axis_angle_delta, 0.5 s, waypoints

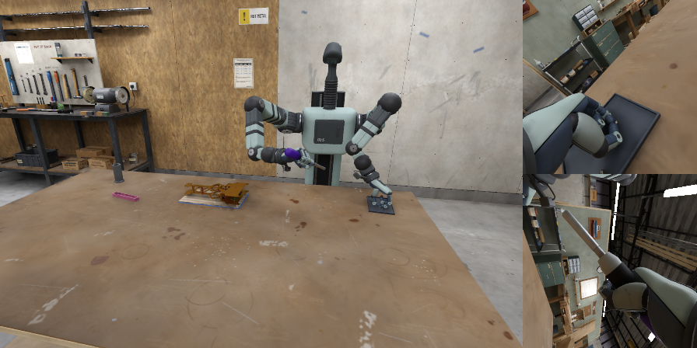R 599 -103 196, 76 50 -42, -1 66 76, 0, tips 30 53 86, 17 30 59, 5 29 58, -8 27 55. L 489 199 1, 26 -6 -96, -42 -91 -5, 0, tips 15 -32 90, 16 -44 91, 5 -36 62, -8 -34 55. Base. Camera 1588 -126 526, -93 -14 -34, -15 99 0

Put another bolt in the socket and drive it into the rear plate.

right position: 0.0 0.0 0.1; rotation: -0.68 0.73 0.03 0.3; thumb: -0.1 0.2 -0.1; index: 0.1 0.8 -1.2; middle: 0.0 0.8 -1.1; ring: -0.1 0.9 -1.2
left position: 0.0 0.0 -0.1; thumb: 0.0 -0.4 -0.2; index: 0.1 0.5 -0.3; middle: 0.0 0.0 -0.5; ring: 0.0 0.0 -0.4
base: 0.0 0.0 0.0
